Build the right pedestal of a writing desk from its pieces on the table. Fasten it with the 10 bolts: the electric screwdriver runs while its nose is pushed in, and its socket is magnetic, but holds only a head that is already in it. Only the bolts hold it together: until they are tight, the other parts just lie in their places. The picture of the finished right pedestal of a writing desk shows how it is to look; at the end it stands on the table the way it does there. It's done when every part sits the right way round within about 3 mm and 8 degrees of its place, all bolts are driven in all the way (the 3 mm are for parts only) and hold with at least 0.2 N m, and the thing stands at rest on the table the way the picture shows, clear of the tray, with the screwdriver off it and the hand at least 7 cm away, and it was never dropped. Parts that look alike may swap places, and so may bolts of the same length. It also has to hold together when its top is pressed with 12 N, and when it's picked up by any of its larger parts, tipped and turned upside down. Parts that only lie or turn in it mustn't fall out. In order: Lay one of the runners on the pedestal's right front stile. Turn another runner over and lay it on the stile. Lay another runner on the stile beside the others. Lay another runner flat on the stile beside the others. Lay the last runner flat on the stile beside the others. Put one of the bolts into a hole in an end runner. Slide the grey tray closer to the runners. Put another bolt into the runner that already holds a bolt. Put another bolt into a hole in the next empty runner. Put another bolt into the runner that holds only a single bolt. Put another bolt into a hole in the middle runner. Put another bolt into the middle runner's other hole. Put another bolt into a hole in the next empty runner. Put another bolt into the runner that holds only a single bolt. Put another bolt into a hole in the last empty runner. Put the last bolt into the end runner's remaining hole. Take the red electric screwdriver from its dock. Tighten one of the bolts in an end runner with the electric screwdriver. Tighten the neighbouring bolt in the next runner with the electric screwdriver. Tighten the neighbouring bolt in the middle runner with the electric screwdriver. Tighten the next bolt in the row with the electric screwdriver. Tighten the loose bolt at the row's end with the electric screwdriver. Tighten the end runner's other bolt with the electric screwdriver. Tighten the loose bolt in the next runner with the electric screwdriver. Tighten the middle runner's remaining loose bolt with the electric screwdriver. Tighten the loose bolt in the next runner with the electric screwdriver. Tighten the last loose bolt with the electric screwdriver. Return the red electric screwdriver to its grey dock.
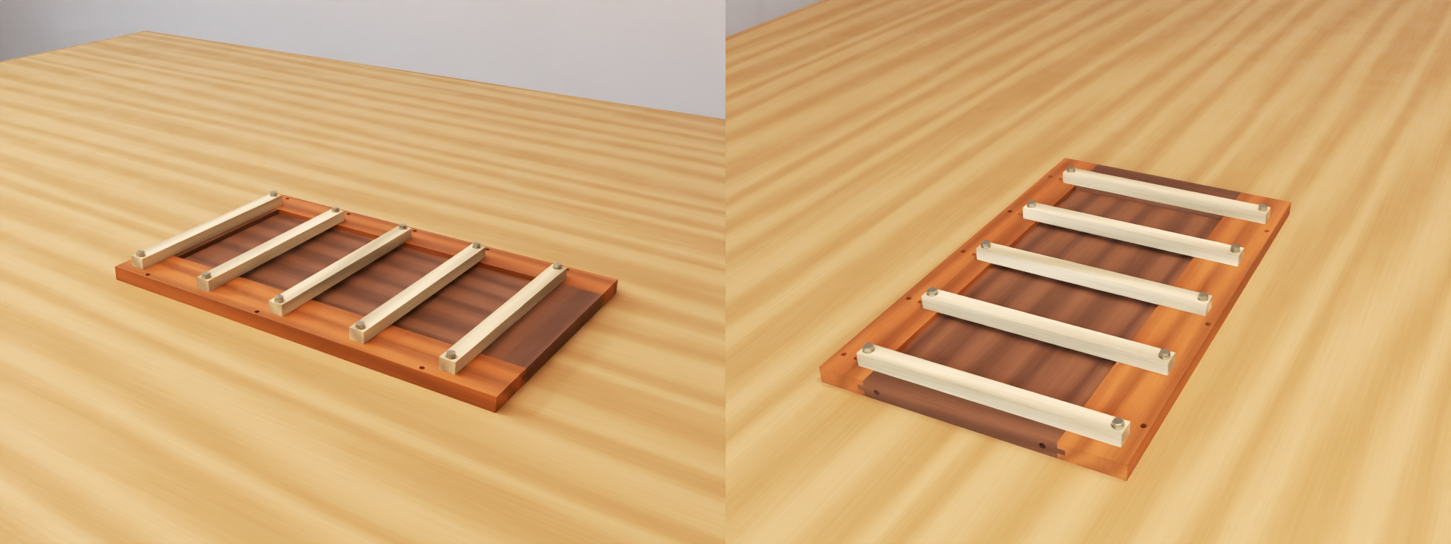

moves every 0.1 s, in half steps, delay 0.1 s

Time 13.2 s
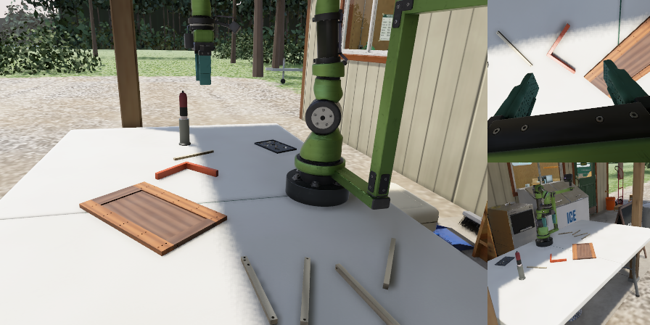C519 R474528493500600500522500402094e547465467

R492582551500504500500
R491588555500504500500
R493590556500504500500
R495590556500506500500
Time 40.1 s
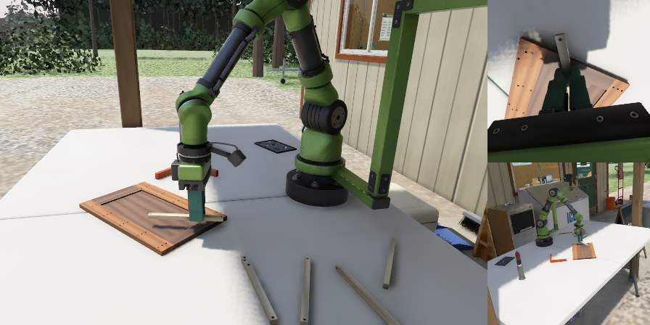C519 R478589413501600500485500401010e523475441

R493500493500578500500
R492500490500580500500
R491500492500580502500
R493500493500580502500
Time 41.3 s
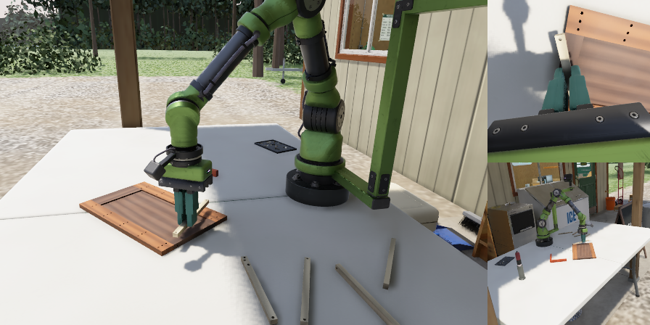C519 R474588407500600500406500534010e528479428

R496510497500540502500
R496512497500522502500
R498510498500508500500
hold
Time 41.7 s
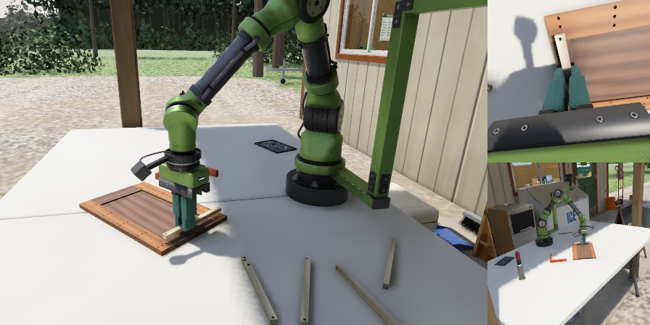C519 R473591406499600500422500562010e528481424

R500502500
R500500500500500500500
hold
R500500500
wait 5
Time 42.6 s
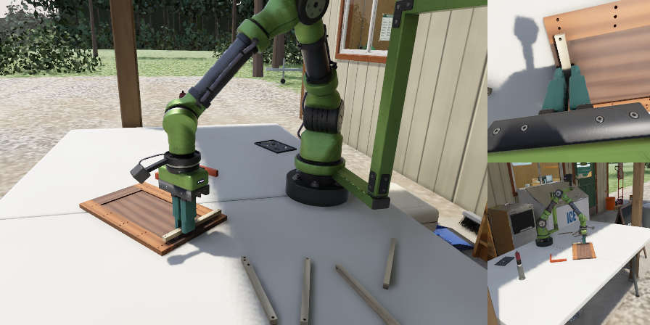C519 R473591406500600500422500563010e528481424

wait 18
R500504500
R500506500500500498500
R500508500
R500508500
R502510500
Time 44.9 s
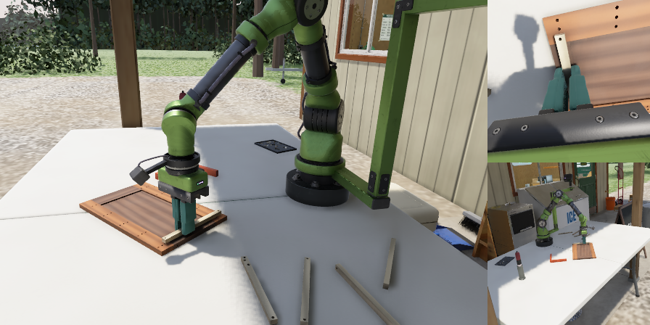C519 R473592406500600500422500563010e527482423

R500510500
R500500500
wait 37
R500500500500500500514
R500500500500500500510
hold
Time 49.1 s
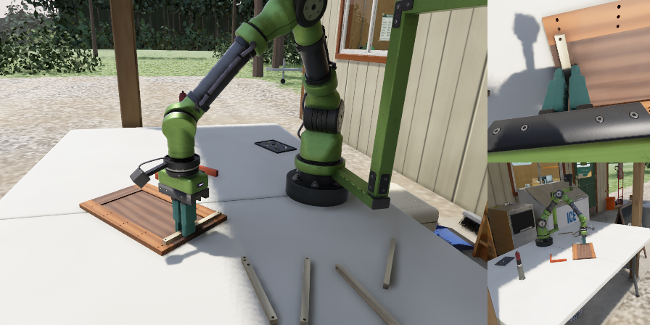C519 R473593406501600500422500563010e527482423

hold
hold
R500496500
R500492500
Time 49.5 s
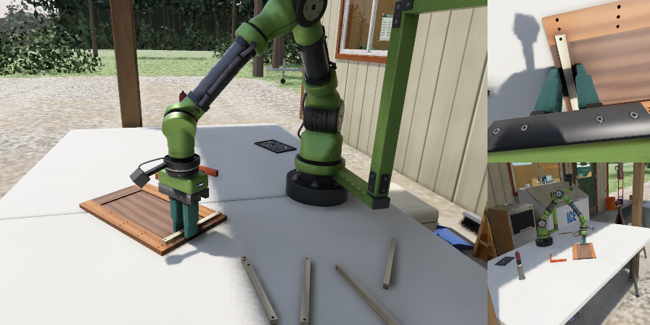C519 R473593406501600500422500563021e527482423

R500484500
R503476496500500500540
R509472485500496500540
R516474471500492500540
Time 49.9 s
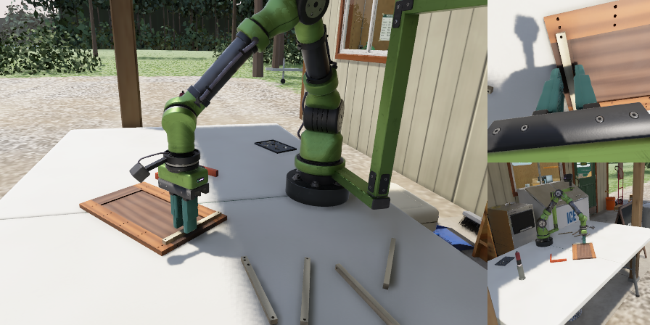C519 R473590406500600500422500563020e528481424

R526480450500486500540e514492503
R536486432500482500539e509494504
R545492419500480500500e507500497
R548496414500478500500e504506491
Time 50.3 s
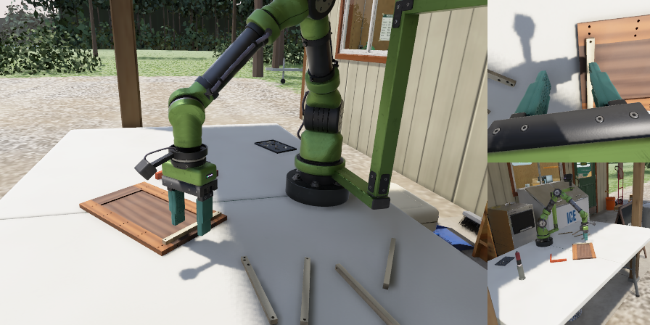C519 R478585396500600500416500555064e532479425

R548498412500476500500e501510486
R548500412500476500500e498514481
R544500421500480498500
R538500434500482498500e495514483
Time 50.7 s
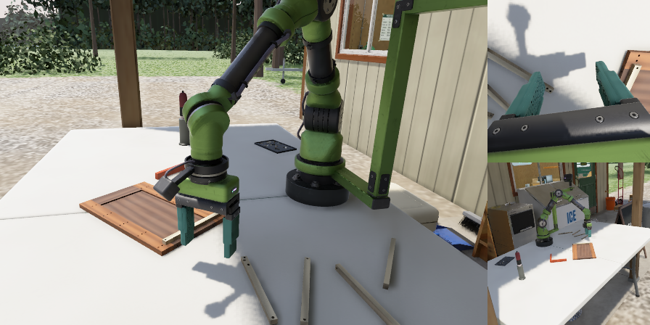C519 R489585377500600501408500540074e532481422

R528500452498486500500
R518500471498492500500
R509500484
hold
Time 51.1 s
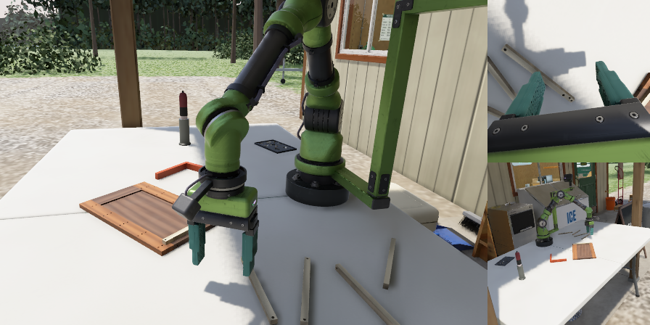C519 R495585367501600501405500530074e532484419

hold
R500500500
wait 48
R500500500500498500500
R502500500498492500500
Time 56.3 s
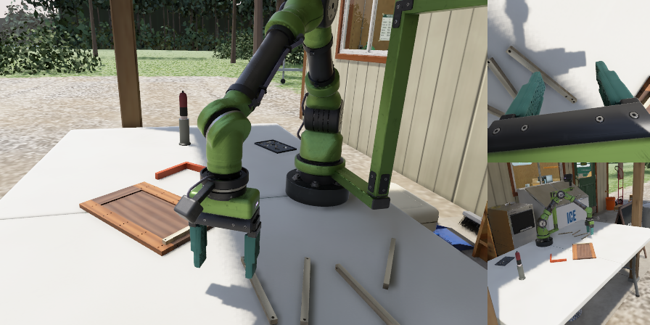C519 R495585366501600500405501530074e532484418

R502498500496482499460
R503498505492466500460
R504500509488450500460
R506502511484436499500
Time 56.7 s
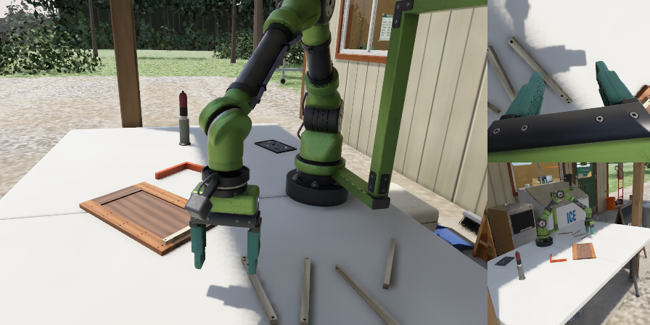C519 R496585366501600496401501511074e531482420

R508502512481426502500
R508502512480422506460
R508502512480422506500
R506502513478422508500
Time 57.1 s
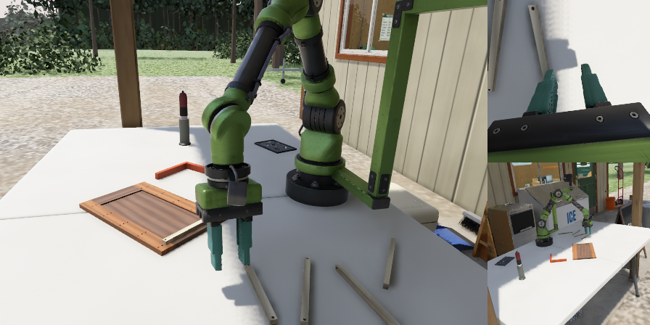C519 R497585369504599484409497458034e527479428

R506502513477422512500
R506502513476422516500
R508502512476424518500e462498549
R506504511476424520500
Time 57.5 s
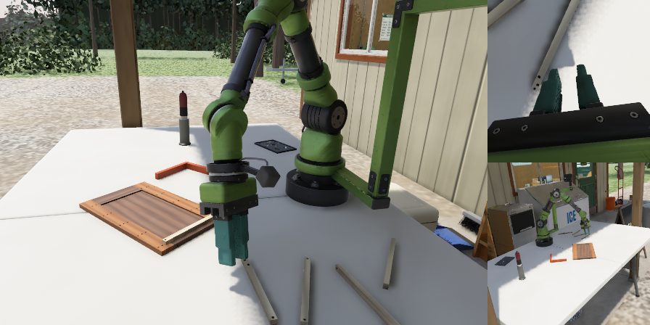C519 R499586372508595471448479417025e521477437

R506504513475426524500
R506502513473426525500
R507502514472428527500
R508504512474430529500
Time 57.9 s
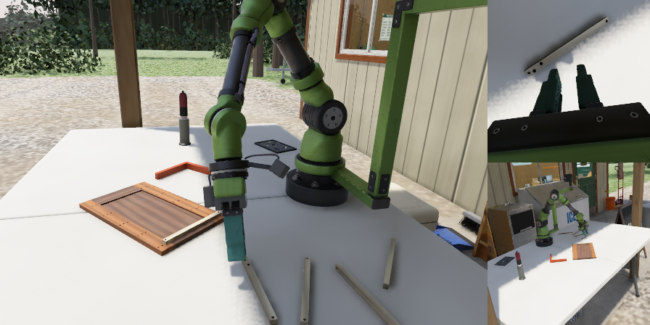C519 R500586374512590458503457410025e512478448

R508504512473430533500
R506502513471432535500
R506502513470432537500
R506502511470434539500
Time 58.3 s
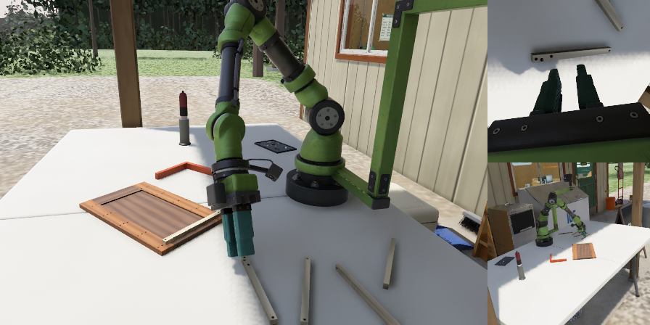C519 R502587377515583446556448436025e502483461

R506504511469436541500
R506504513469440543500
R507504514469442545500
R507504514468442547500
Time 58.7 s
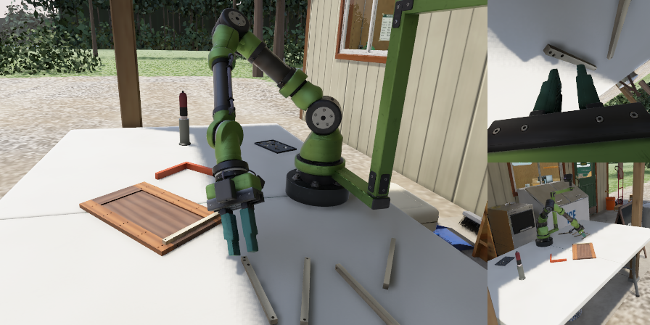C519 R503587380518574436591462482025e493493475

R506506513471446545500
R504508509476458540500
R503508507480470531500
R503508505488482518500
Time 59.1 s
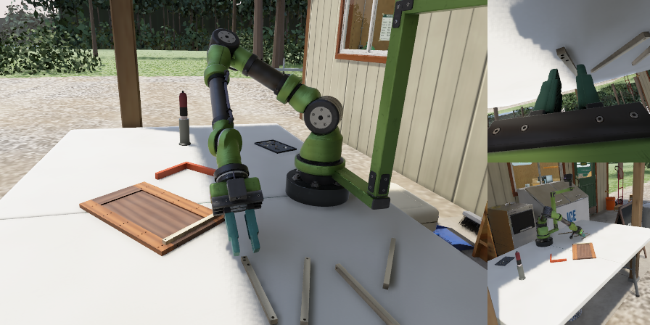C519 R504589382520566428598493521025e488504486

R501508504494492509500
R500506502
hold
hold
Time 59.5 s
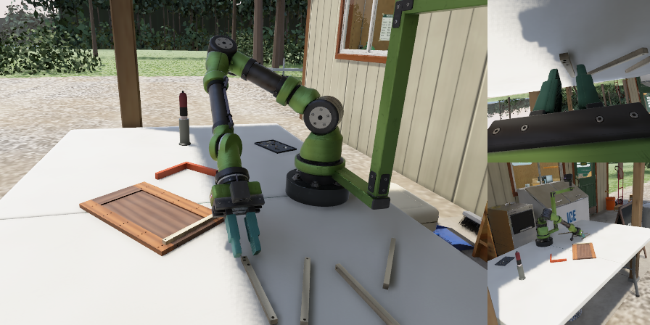C519 R505590383521564426596501527025e487508488

hold
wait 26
R498502502500498500500
R498504502
R498506500
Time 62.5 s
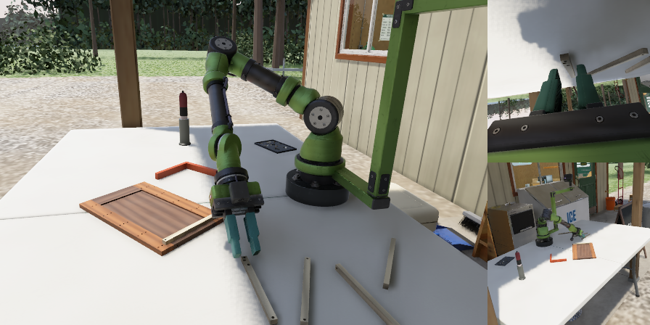C519 R504590383521564426596500528025e487508489

R500508500
R500510500
R500510500
R500510500
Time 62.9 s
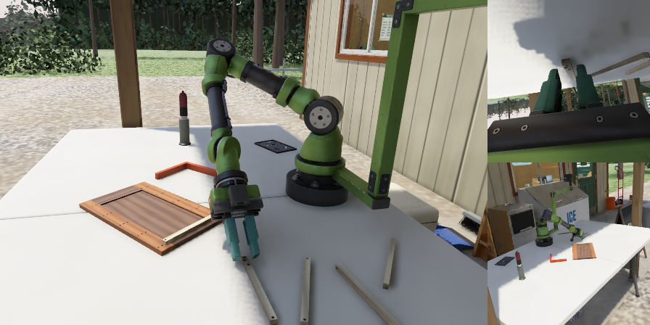C519 R504592383521564426596500528025e486510488

R502510500
R502510500
R500506500
R500500500
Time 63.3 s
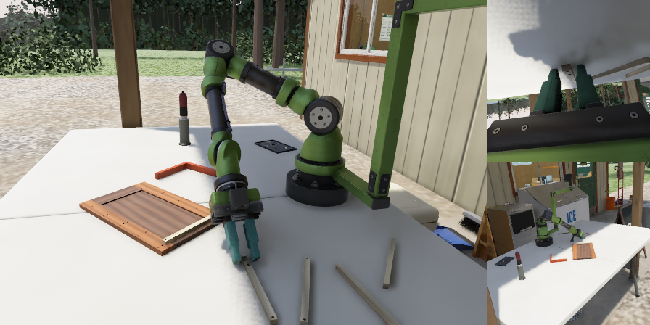C519 R504594383521564426596500528025e485511487

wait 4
R500500500500500500475
hold
hold
hold
